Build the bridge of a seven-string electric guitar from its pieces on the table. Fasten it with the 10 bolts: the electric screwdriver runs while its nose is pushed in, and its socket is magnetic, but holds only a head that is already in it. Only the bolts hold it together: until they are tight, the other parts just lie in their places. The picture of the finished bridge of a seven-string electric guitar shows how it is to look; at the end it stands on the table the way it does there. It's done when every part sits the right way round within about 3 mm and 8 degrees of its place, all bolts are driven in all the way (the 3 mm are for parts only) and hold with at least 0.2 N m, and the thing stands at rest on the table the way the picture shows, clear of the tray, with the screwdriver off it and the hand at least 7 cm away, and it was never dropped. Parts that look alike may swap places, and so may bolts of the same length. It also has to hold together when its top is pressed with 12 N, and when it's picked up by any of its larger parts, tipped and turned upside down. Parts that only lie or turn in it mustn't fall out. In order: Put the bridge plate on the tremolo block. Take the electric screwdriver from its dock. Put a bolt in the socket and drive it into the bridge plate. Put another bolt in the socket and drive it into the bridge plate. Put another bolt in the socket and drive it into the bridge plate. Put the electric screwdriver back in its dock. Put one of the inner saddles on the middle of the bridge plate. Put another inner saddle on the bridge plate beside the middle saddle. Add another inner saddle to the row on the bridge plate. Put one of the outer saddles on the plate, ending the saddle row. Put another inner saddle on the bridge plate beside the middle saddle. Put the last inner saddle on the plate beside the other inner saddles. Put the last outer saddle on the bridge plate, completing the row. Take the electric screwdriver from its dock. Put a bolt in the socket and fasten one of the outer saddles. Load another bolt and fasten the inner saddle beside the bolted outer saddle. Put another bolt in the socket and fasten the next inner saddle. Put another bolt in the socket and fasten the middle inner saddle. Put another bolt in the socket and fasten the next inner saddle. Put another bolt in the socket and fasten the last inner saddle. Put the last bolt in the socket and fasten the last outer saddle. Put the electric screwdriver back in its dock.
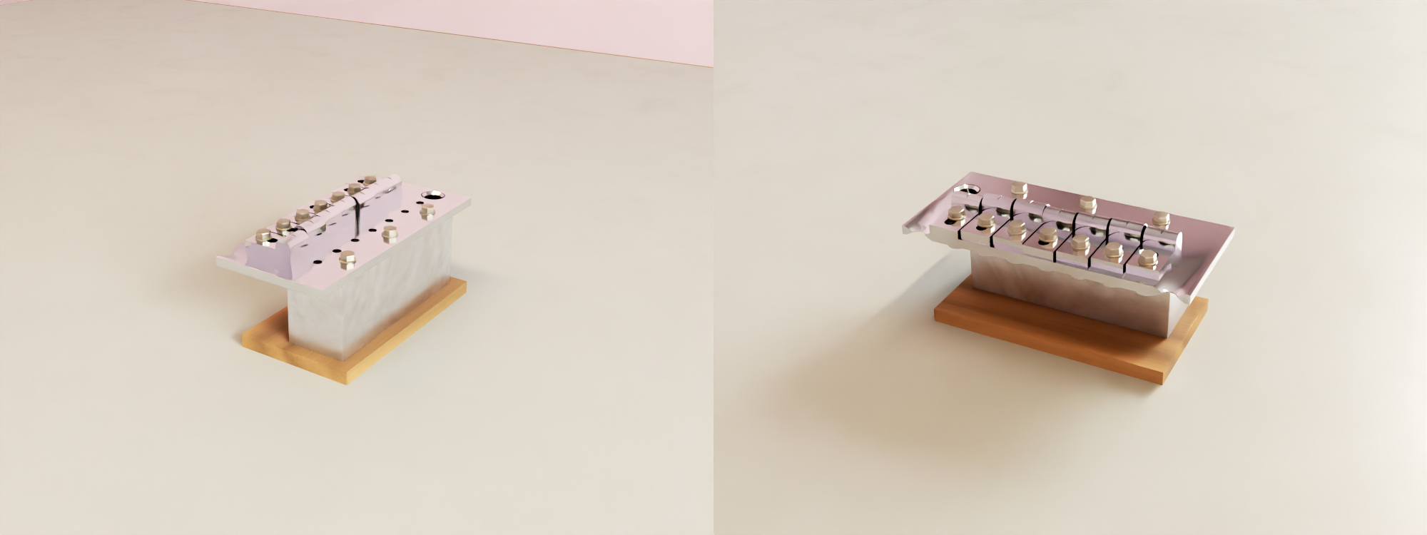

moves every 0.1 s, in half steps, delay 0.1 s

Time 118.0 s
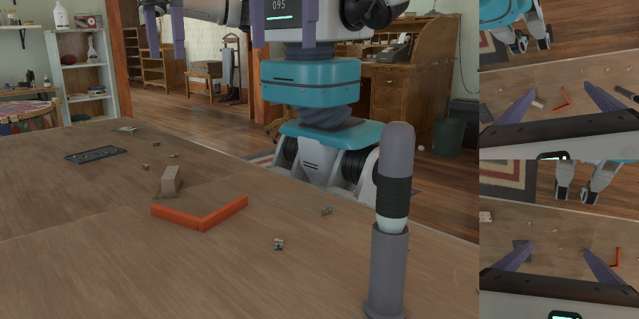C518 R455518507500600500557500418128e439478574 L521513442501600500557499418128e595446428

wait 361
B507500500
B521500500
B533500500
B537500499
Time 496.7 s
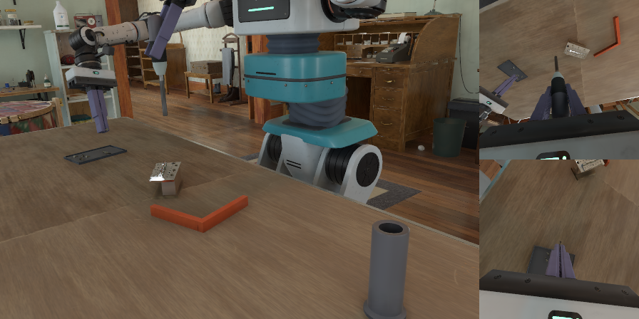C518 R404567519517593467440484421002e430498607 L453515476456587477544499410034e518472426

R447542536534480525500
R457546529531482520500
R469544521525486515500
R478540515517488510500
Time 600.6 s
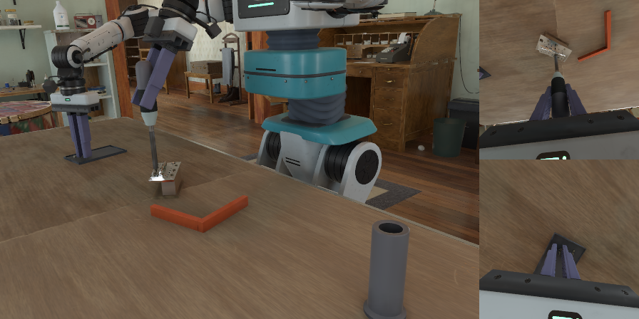C518 R392582516500600500409500542013e424494579 L451538445460587471558499418034e533487413

R519500535499502498500 L501502502
R515502529 L501502502
R511508519 L502506503
R507512510 L504510502
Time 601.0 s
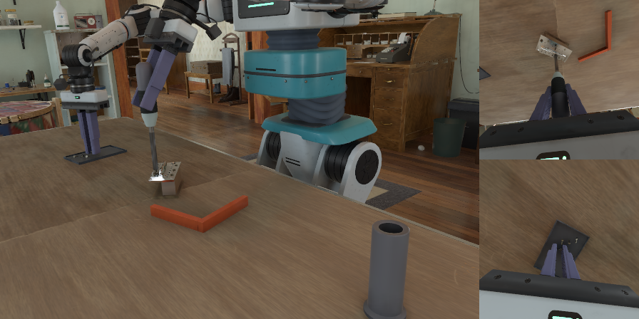C518 R396583523500600499410501543013e425493588 L451538445459587470558499418034e533487413

R504512502 L504514502
R502508499500500500515 L503516501
R501502497501500502505 L501516502
hold
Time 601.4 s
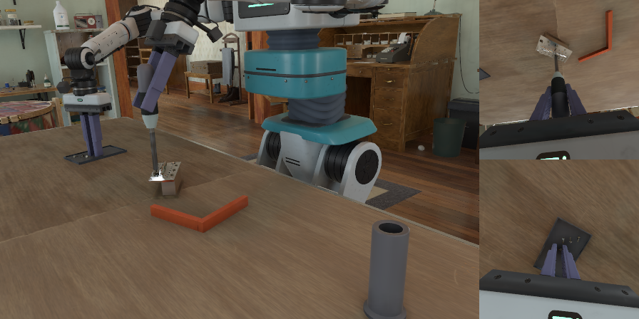C518 R396584523500600500410500543013e425494588 L451539445459586470558499418034e533488413

L501514502
hold
L503514501
hold
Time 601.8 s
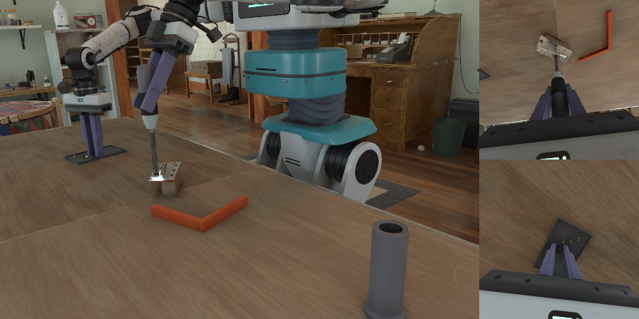C518 R396584523500600500410500543018e425494588 L451539445459586470558499418034e533488413

L503516501
R500500500
R498496501
R497490499500506500503
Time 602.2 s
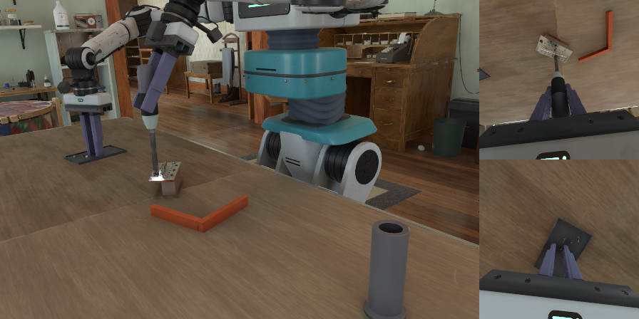C518 R396584523500600500410500543018e425494588 L451539445459586470558499418034e533488413

R499486498499514498500
R502488499499532498497e498488501 L503516501
R503492498500558500500 Le503500498
R504496495500578500495
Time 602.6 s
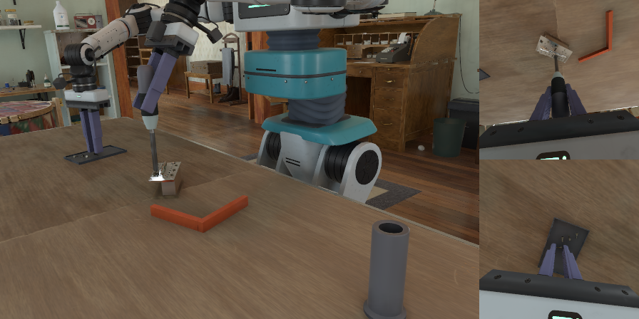C518 R396581523500600499419501559018e425492589 L451539445459586470558499418034e533488413

R504500495500588500505 L502516499
R503502498502594499500
R503500498502596499500
R502500496500594500500 L503516501
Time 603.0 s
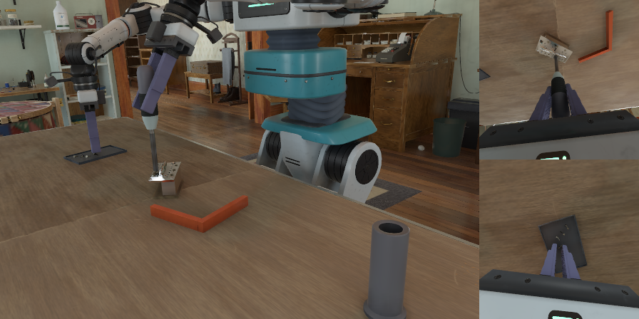C518 R397581522500600500474501597013e425491589 L451540445459586470558499418034e533487413

R504500495500590500500
R503500498500576500500 L503518501
R503500498500552500500
R502500499500530500500
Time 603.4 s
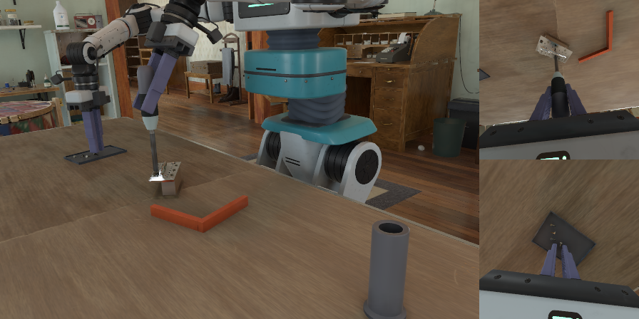C518 R398581521500600499538501593013e425492589 L451540445459586470558499418034e533488413

L503518501
hold
L501518502
hold
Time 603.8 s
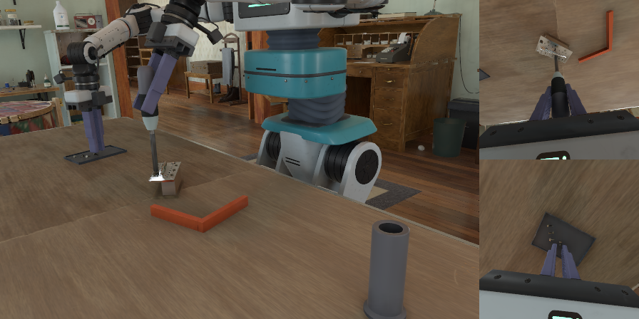C518 R398581521500600499543501590013e425492589 L451540445459586470558499418034e533488413

L500518500
hold
hold
hold
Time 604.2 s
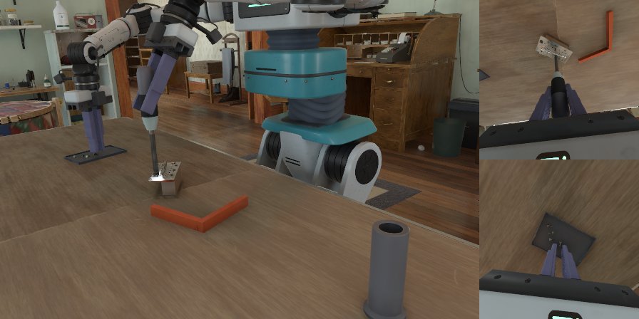C518 R398581521500600499543501591013e425492589 L451540445459586470558499418034e533488413

hold
hold
hold
hold
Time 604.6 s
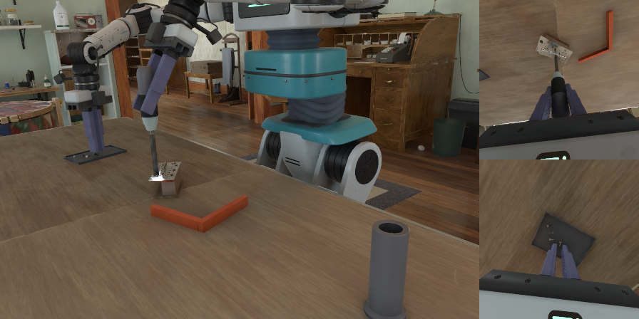C518 R398581521500600499542501591013e425492589 L451540445460586470558499419034e533488413

hold
hold
hold
hold
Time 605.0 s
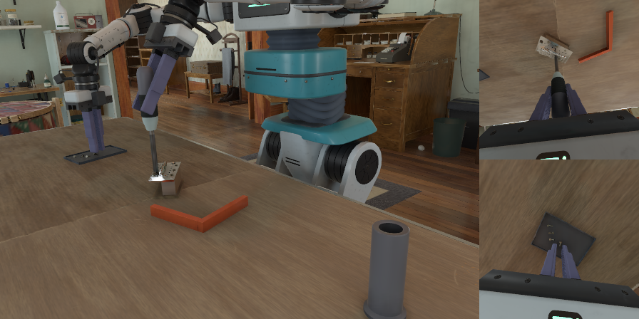C518 R398581521500600499542501591013e425492589 L451540445459586470558499418034e533488413

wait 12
R500502500500502500496
R500504500 L503514501
R499506498 L503512501
R499508498500500500504 L502506499
R498508501 L499500498
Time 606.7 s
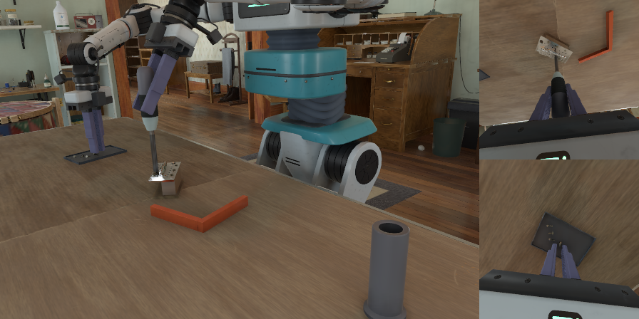C518 R398581521500600499543501590007e425493589 L451540445459586470558499418034e533488413

R499510503 L499492498
R501514502 L497486499
R503512501 L497476499
R501506502500500500493 L497468499
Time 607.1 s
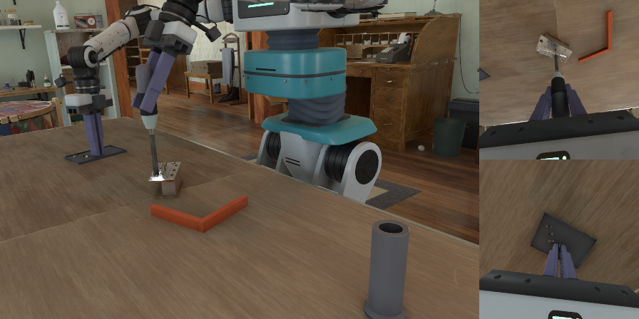C518 R398584521500600499543501590007e425494589 L450538445460587471558499418034e532486413

R500504500 L499466506
R500504500 L496460512
L497450524
L499446534
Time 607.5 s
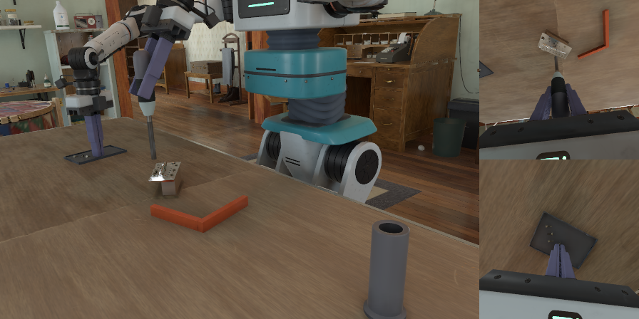C518 R398584521500600499543501590002e425494589 L450530446460587471558499418034e530482414

L500450539e476466518
L498458540
L499468534
L502478525
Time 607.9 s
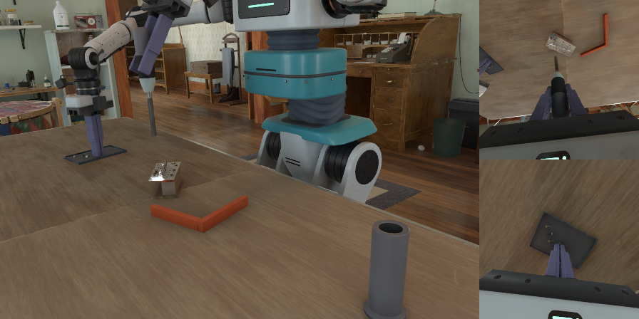C518 R398584521500600499543501590002e425494589 L450520455460587471558499418034e525476419

L503490515
L502498506
L501502502
hold
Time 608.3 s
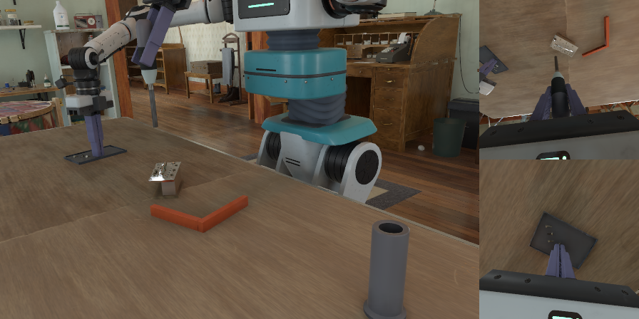C518 R398584521500600499543501590002e425494589 L450518457460587471558499418034e524475420

hold
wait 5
R500502500 L499498503
R500498500 L501496512
R503490498497494499500 L502494525
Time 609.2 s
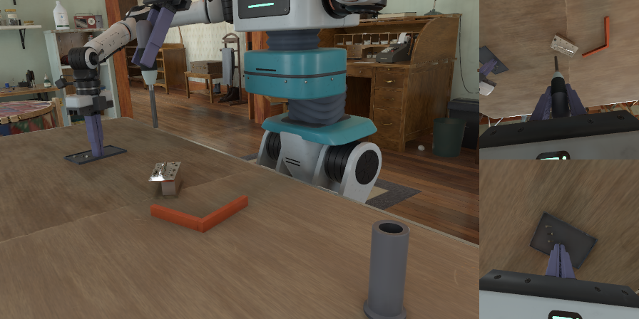C518 R398584521500600499543501590002e425494589 L450518458460587471558499418034e524475420

R510476493492484498500 L508492540e482484517
R515464487485474496500 L510492551e481470522
R524452482477462494500e506482537 L511494555e480466528
R534446475469448494500 L509498552
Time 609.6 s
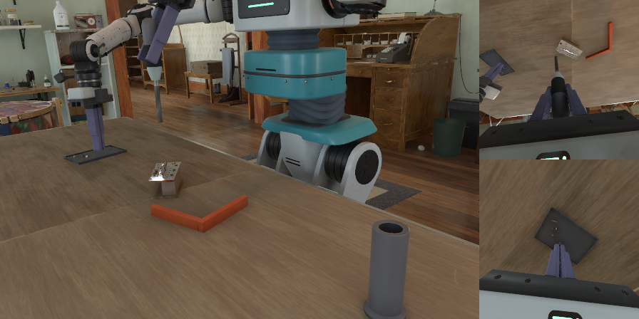C518 R401578519503600491529508595002e425492592 L452517467460587471558499418034e520472423

R542444469462434497500 L505502543e480486523
R550450464454428500500 L503506529e490482517
R557460459448426506500 L502508513e498480508
R562470456445428511500 L501506504
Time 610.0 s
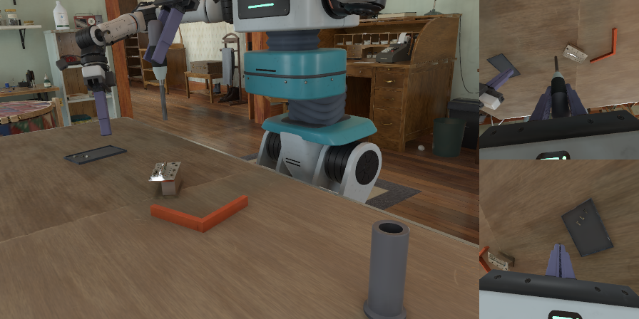C518 R411566512514593465481537591002e428490603 L453518475460587471558499418034e516467429

R564478452442430518500 L501502502
R567488450440434522500
R569492448437438528500
R572494449435444532500
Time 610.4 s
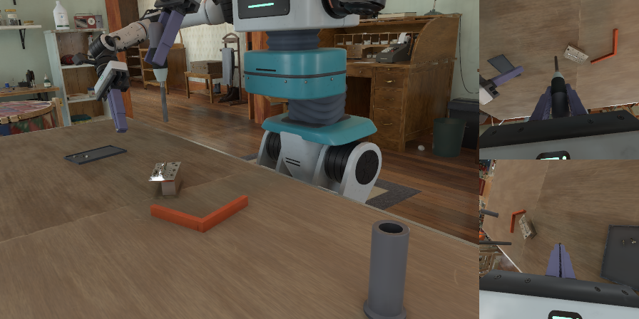C518 R425562502527574438436561546002e432496612 L453519475460587471558499418034e516466429

R575494450434450535500
R573494451435454539500
R568496451434460542500
R564496452434468542500
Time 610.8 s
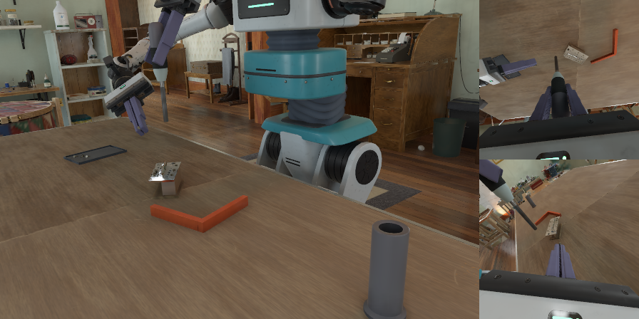C518 R443561490537544418412544484002e437510614 L453519475460587471558499418034e516466429

R558496454439474539500
R553498457447480536500
R542498462460488527500
R529498471472492519500
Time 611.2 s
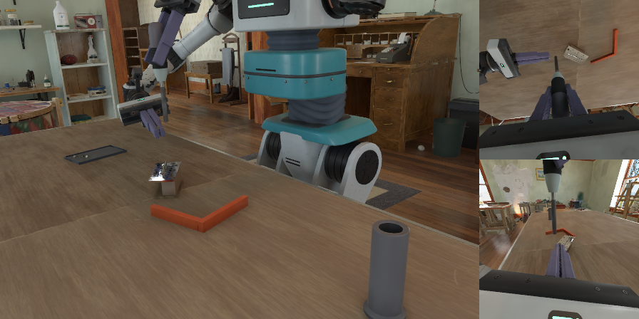C518 R454561481542520411409509460002e444527610 L453519475460587471558499418034e516466429

R519496482486496512500
R512498489494498506500
hold
hold
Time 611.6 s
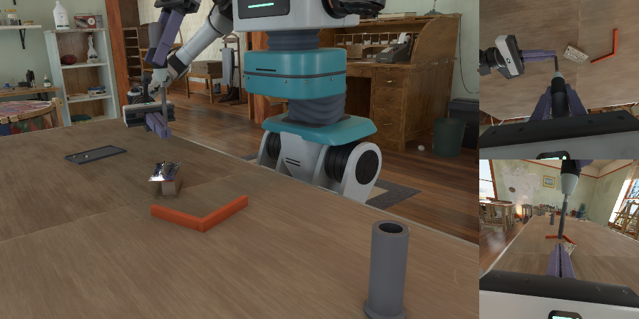C518 R457560478543516411410501457002e446530608 L453519475460587471558499418034e516466429

hold
R500500500
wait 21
L500504500
L500508500
L500510500
